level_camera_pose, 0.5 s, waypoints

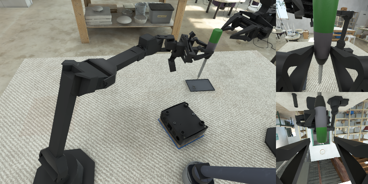R 337 240 538, -94 18 -30, 30 0 -95, 52. L 289 310 524, 100 9 -3, -3 0 -100, 32. Camera 625, 3 73 68, 100 -5 0
R584560384406518470530500405052 L572578381600509497497500400032

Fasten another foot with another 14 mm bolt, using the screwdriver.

R576562382406517470530499405044 L572578381600509497497500400027
